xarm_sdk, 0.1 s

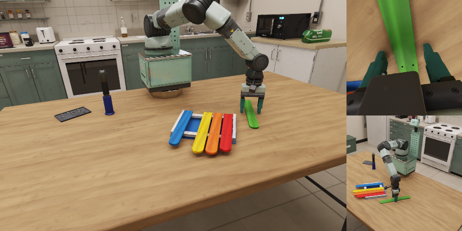R 434 275 18, 0 0 -100, 50 87 0, 65. Camera 1168 -337 431, -86 28 -43, 32 95 -4
arm.set_servo_cartesian([434.1, 274.5, 18.1, -179.9, 0.2, 149.9])
arm.set_gripper_position(588)

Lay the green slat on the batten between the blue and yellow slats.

arm.set_servo_cartesian([434.1, 274.5, 16.1, -179.9, 0.1, 149.9])
arm.set_gripper_position(560)
